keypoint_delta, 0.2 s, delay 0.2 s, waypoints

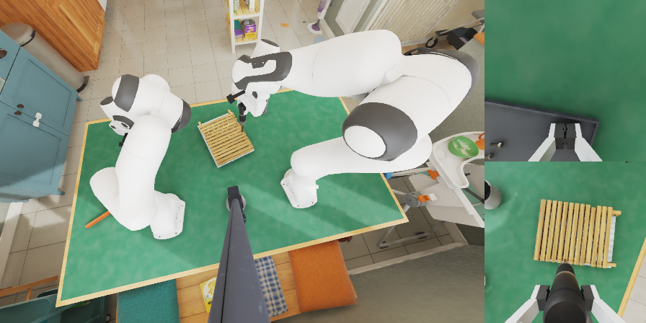R 1 625 515, -33 92 -22, -56 0 83, 36. L -632 868 481, -4 98 -18, -97 0 23, 3. Camera 887, 0 93 36, 100 0 0

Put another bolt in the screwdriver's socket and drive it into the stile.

R500504500480500530520501470 L500499501496501499505501497
